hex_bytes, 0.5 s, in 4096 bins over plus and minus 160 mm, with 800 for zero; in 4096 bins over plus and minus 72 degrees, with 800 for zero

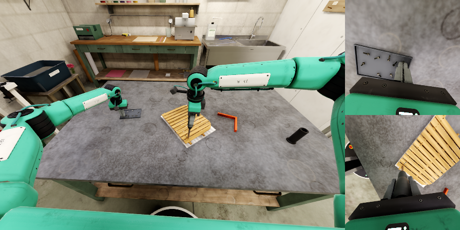R 92 398 389, 0 100 0, 12 0 99, 34. L -364 583 613, -1 100 5, -99 0 -16, 2. Base. Camera 599, 0 69 72, 100 0 0

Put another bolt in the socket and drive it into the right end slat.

80480C7B5800800800C6F7FC7FF7FF800800800FF1800800800
